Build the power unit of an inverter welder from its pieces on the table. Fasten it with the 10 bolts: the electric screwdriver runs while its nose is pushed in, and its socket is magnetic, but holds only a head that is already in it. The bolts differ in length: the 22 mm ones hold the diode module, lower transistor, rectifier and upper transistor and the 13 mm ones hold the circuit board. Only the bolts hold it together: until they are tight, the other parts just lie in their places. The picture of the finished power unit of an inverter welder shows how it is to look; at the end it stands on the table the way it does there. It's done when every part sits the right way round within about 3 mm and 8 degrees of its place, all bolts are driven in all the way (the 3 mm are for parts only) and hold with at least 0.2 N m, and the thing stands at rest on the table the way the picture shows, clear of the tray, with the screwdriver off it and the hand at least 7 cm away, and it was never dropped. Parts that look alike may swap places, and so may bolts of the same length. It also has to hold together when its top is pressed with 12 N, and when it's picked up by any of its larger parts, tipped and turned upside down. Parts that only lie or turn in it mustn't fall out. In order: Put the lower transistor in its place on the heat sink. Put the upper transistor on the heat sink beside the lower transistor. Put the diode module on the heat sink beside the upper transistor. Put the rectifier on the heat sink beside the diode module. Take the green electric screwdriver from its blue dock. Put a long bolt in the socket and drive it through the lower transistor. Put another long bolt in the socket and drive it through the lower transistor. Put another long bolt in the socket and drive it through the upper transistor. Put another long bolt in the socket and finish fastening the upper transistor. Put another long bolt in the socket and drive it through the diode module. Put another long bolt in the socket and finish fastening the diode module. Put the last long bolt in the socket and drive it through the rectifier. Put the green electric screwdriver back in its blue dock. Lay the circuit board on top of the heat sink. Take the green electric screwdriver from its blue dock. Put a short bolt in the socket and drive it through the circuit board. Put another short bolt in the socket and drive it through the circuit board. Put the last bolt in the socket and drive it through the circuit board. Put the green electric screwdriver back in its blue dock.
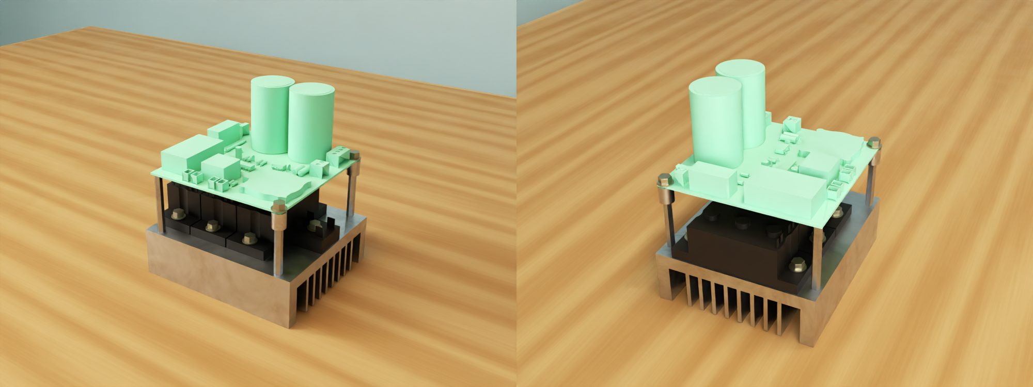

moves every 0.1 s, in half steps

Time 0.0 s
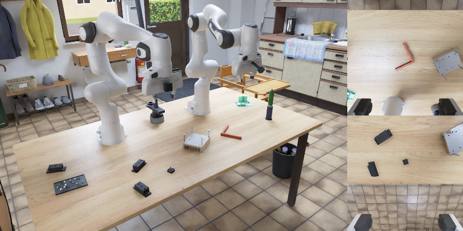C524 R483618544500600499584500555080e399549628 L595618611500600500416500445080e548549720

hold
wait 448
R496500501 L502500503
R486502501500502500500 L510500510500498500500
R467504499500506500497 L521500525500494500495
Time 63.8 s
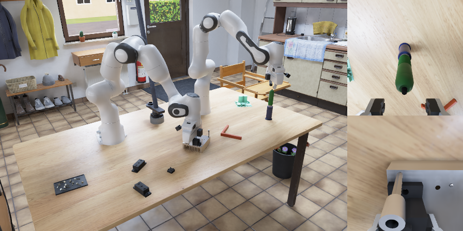C524 R520703590500600499547500588034e442568601 L661655684500600500506500400049e562550723

R500500500500500500509
hold
hold
hold
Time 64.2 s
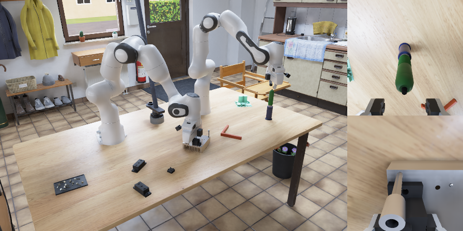C524 R520703590500600499547500588043e442568601 L661655684500600500506500400049e562550723

hold
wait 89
R500498500
R500488500
R500476500
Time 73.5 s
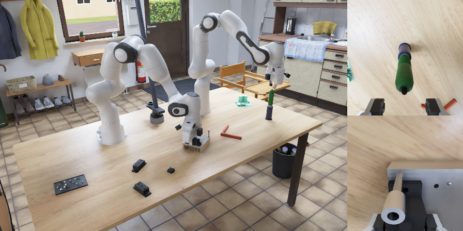C524 R520702590500600499547500588043e442568601 L661655684500600500506500400049e562550723

R502458499
R502446499500498500507
R491438484500488500500
R473440463501478502513
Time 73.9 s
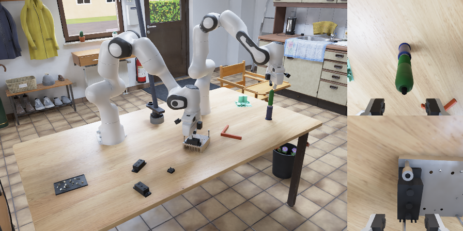C524 R519690588501600499541501591054e435562605 L661655684500600500506500400049e562550723

R455450439501470502500
R444462424501468502504 L500500500
R438474414501468502500
R438482414500468500504
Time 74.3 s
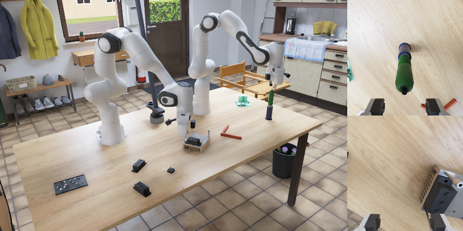C524 R507682571500600499518501598064e425557606 L661655684500600500506500400049e562550723

R434488414500468500500
R431490417500470500504
R430494415500470500500
R430494412498470501504
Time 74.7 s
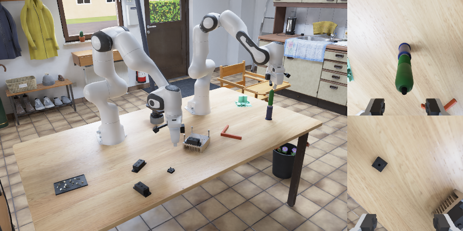C524 R492680553501600499493501600072e418555605 L661655684500600500506500400049e562550723

R432498411500472503500
R434500412500472500504
R434504414500470500500
R434506414498470501504
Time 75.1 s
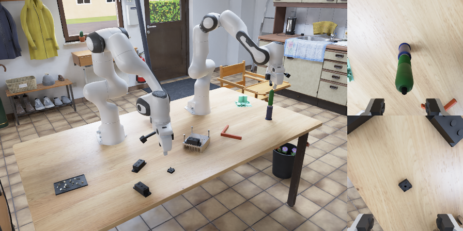C524 R478681534500600499470501595080e415556600 L661655684500600500506500400049e562550723

R435512416498470501500
R437516415500470500500
R438522416500470500500
R435528416500470500500
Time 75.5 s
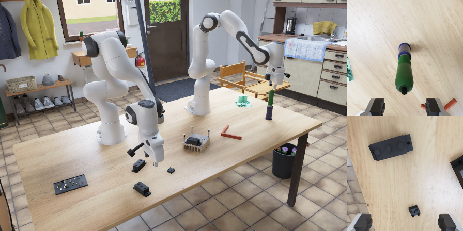C524 R464685515500600500449500586080e412559591 L661655684500600500506500400049e562550723

R442538421499468498500
R449546428497470500500
R467554452498478501500
R485556476500486500500
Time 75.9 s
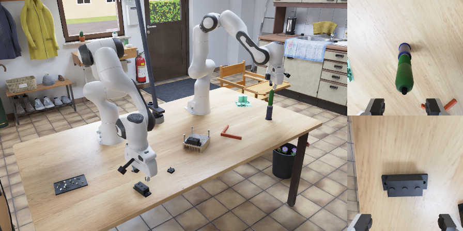C524 R455695502500600500432500573080e410566579 L661655684500600500506500400049e562550723

R497544492499492498500
R499528498
R501512502
R501504502
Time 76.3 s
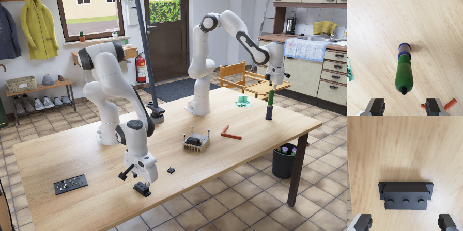C524 R454700502501600499431501572080e410570575 L661655684500600500506500400049e562550723

R500500500
hold
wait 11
R500506500
R500518500501500502500
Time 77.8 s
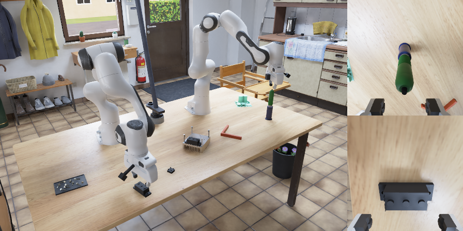C524 R454701502501600499431501572080e411570574 L661655684500600500506500400049e562550723

R500534500
R500544500
R498544501
R500534503
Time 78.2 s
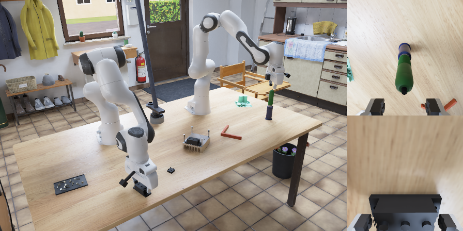C524 R454709502500600500431500572080e412575570 L661655684500600500506500400049e562550723

R500520500
hold
hold
R500498500500500500460
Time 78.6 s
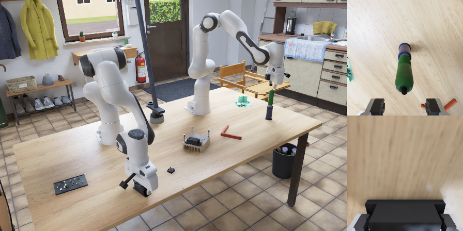C524 R454712502500600500431500572080e413576568 L661655684500600500506500400049e562550723

R500500500500500500460
R500500500500500500460
R500500500500500500490
R500500500500500500490
R500500500500500500490
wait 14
R500496500
R500484500
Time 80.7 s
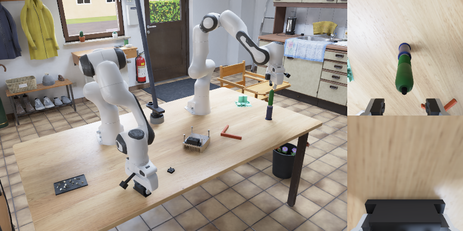C524 R454712502500600500431500572066e413576569 L661655684500600500506500400049e562550723

R500468500
R501454502500498500500
R510442513500496500500
R525432534500494500500
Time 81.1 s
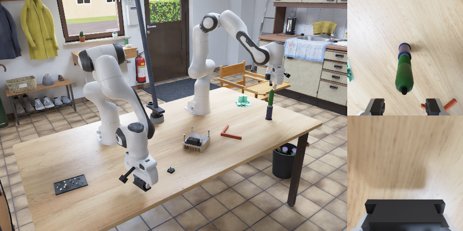C524 R455702503500600499430501571066e411571574 L661655684500600500506500400049e562550723

R539432553501494502500
R549442566501494502500
R554452572503494500500
R559460576502492499500
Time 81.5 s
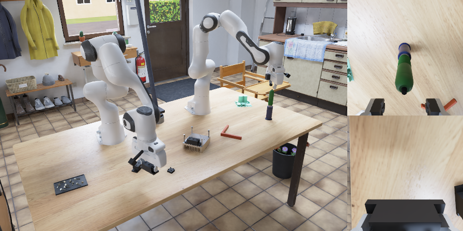C524 R465689516500600500427500568066e412562586 L661655684500600500506500400049e562550723

R558466579500492500500
R561470582501492502500
R562472584501492502500
R562476584500494500500
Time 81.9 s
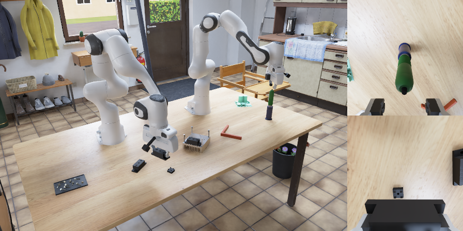C524 R478683534500600500423500564066e414557597 L661655684500600500506500400049e562550723

R562482584502494499500
R565486584502492499500
R566486583500492500500
R565488584500492500500
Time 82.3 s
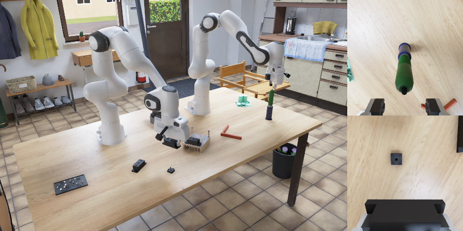C524 R492679552500600499420500560066e416555605 L661655684500600500506500400049e562550723

R563490585500492500500
R563494585500492500500
R563496585502494499500
R560502585502494499500
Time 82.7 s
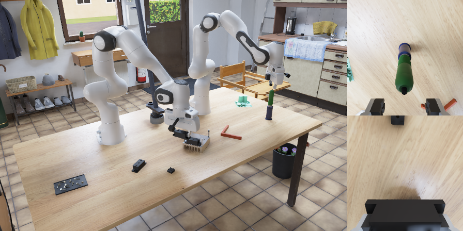C524 R505678571500600500417500556066e420555608 L661655684500600500506500400049e562550723

R560506585500492500500
R560510585500490500500
R560516580500492500500
R558526574502492499500
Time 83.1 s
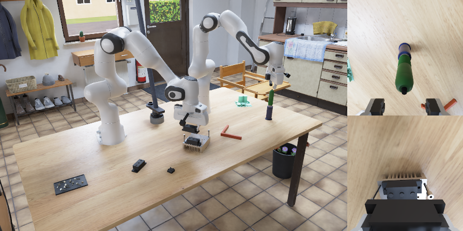C524 R518680589500600499414500551066e427558607 L661655684500600500506500400049e562550723

R545538561502492499500
R529548539
R513548518499496498500
R504536505
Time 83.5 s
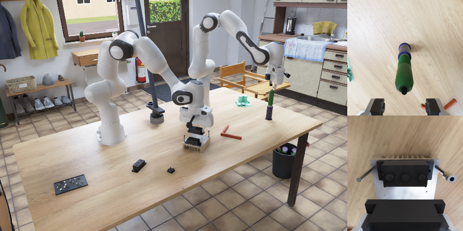C524 R525688599499600500412500547066e435563602 L661655684500600500506500400049e562550723

R500520500
R500508497
hold
hold
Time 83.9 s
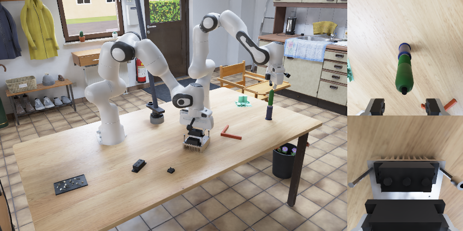C524 R525692599500600500411500547066e437565601 L661655684500600500506500400049e562550723

hold
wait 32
R500504500
R498514501
R498524501
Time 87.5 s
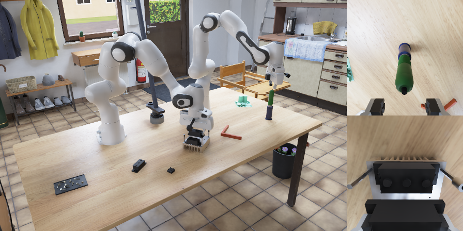C524 R525693599500600500411500547066e438565601 L661655684500600500506500400049e562550723

R497528500
R499526498
R499520498
R499514498
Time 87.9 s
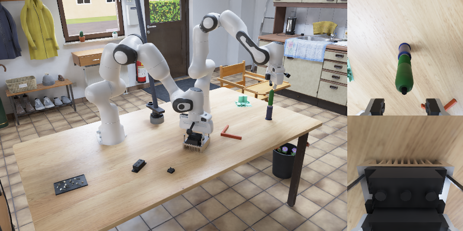C524 R525698599500600500411500547066e441568599 L661655684500600500506500400049e562550723

R498510497
R499508498
R500506500
R498504501
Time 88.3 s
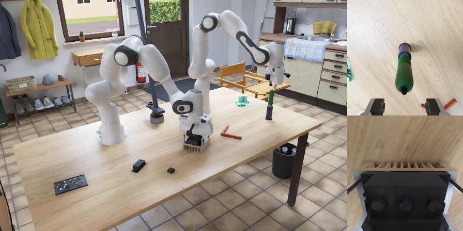C524 R525701598500600500412500547066e442569598 L661655684500600500506500400049e562550723

R498504501
R500504500
R500504500
R499504498
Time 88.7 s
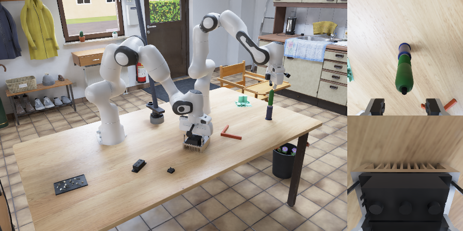C524 R525702598500600499412500547066e442569598 L661655684500600500506500400049e562550723

hold
R500502500
hold
hold
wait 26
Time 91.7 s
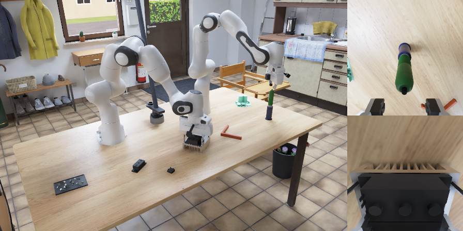C524 R524702598500600500412500547066e442570598 L661655684500600500506500400049e562550723

R500502500500502500505
hold
R500502500500500500514
hold
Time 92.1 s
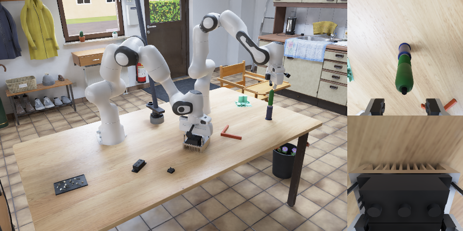C524 R524702598500600500412500547080e442570598 L661655684500600500506500400049e562550723

R500500500500500500487
hold
hold
hold
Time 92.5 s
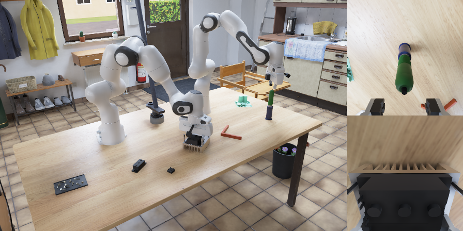C524 R524702598500600500412500547066e442570598 L661655684500600500506500400049e562550723

R500500500500500500509
hold
hold
hold
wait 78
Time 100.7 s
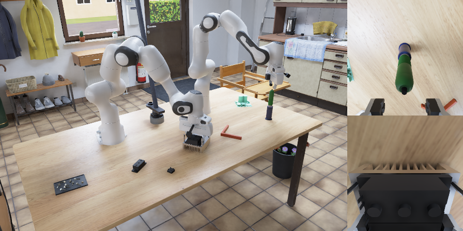C524 R524702598500600500412500547075e442570598 L661655684500600500506500400049e562550723

R500496500
R500486500
R500472500
R501456502
